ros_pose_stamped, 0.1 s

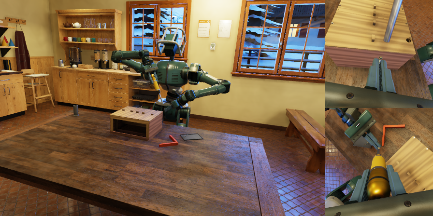R 422 -8 1152, 7 44 -89, 81 -54 -20, 31. L 442 99 963, -14 -79 -60, -99 17 0, 2. Base. Camera 1799 502 1369, -92 -29 -27, -32 95 5
right_pose: {position: {x: 0.4218, y: -0.0077, z: 1.1518}, orientation: {x: -0.868, y: -0.440, z: -0.137, w: 0.186}}
right_gripper: {position: 0.0308}
left_pose: {position: {x: 0.4415, y: 0.0994, z: 0.9631}, orientation: {x: 0.576, y: -0.685, z: 0.287, w: 0.340}}
left_gripper: {position: 0.0017}
base: {forward: 0.0000, left: 0.0000, turn_left: 0.000}

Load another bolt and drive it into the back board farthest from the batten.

right_pose: {position: {x: 0.4215, y: -0.0087, z: 1.1549}, orientation: {x: -0.868, y: -0.439, z: -0.138, w: 0.186}}
right_gripper: {position: 0.0003}
left_gripper: {position: 0.0000}
base: {forward: -0.0001, left: -0.0002, turn_left: 0.000}
